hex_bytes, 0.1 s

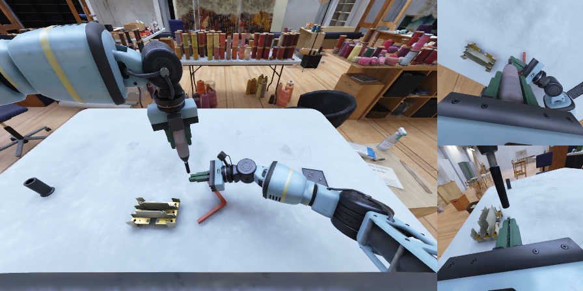R -100 487 308, -98 22 0, 0 0 100, 3. L -111 298 311, 0 100 0, 95 0 32, 36. Base. Head 0 45. Camera 598, 0 71 71, 100 0 0

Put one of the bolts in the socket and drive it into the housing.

800800800800800800FFF800800800800800800FF4800800800800800
